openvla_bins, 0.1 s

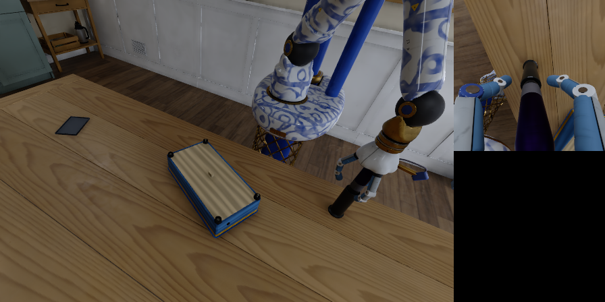R 359 95 603, -10 72 69, -94 16 -30, 67, tips 0 -42 147, 36 21 147, -36 21 147. Base. Camera 577, 9 -73 -68

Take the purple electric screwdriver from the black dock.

128 129 128 128 128 128 122 128 128 128 128 128 128 128 128 128 128 128 128
